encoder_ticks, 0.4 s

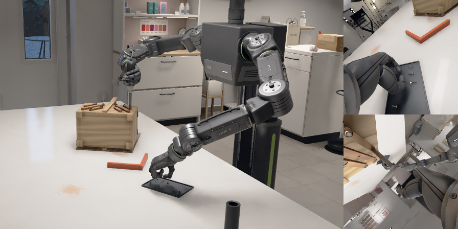R joints 50 71 -63 119 -45 31 19, 477 -128 281, 79 59 -19, -62 75 -23, 0, tips 13 41 102, 16 46 104, 4 29 99, -11 39 103, -24 39 91. L joints 49 58 -79 85 100 -32 -25, 500 254 25, -14 -18 -97, -80 60 0, 3, tips 14 -28 91, 15 -51 92, 6 -37 62, -9 -34 55, -18 -32 50. Torso joints 746. Base. Camera 1152 1483 622, -47 -84 -26, -88 48 4
2622,2851,1331,3407,1540,2397,2266,0,13,41,102,16,46,104,4,29,99,-11,39,103,-24,39,91,2608,2713,1146,3018,3187,1689,1768,3,14,-28,91,15,-51,92,6,-37,62,-9,-34,55,-18,-32,50,746,0,0,2048

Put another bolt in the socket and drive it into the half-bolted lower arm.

2617,2849,1332,3405,1542,2396,2257,0,16,56,95,17,29,96,4,28,98,-11,39,103,-24,38,90,2609,2713,1146,3018,3186,1688,1769,3,14,-28,91,15,-51,92,6,-37,62,-9,-34,55,-18,-32,50,746,0,0,2048
